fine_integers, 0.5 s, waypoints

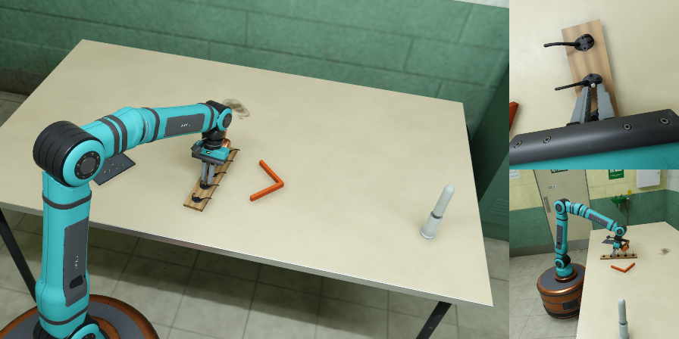R 656 -13 32, -33 -10 -94, -29 96 0, 12. Base. Camera -185 -755 1199, 59 39 -71, 59 -80 5
65579,-1271,3156,4046,-27625,736,1214,0,0,0

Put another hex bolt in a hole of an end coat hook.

65995,-1085,4355,4049,-27630,730,1214,1,-1,0
